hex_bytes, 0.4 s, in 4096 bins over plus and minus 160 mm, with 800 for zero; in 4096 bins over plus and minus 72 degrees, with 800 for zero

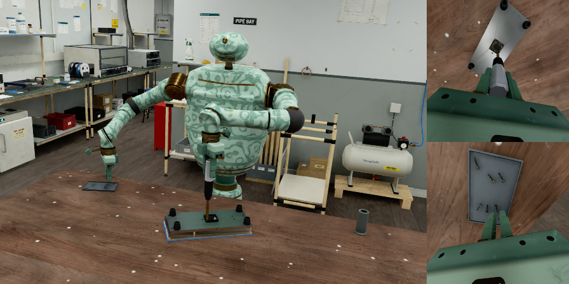R -454 717 1711, 0 100 0, -41 0 91, 10. L 12 516 1329, 1 100 0, 55 0 -83, 29. Base. Camera 1515, 2 29 96, 100 -5 0

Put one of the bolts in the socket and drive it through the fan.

800800800800800800E817FD80D821800800800D34800800800
